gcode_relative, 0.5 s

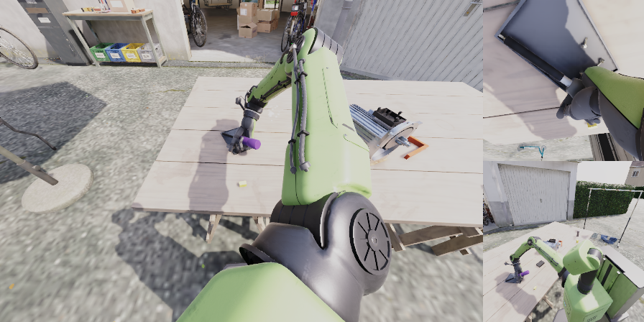R 433 -355 42, 3 99 -14, -30 -12 -95, 0, tips 10 57 120, 19 43 117, 6 46 75, -10 36 64. Base. Head -48 50. Camera 101 -57 487, 43 -48 -76, -74 -67 0

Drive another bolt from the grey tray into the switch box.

G91 G1 X-6.3 Y-1.9 Z8.1 A3.6 B-3.7 C-2.5 S0.0
M100 (base) -0.1 0.0 -0.1
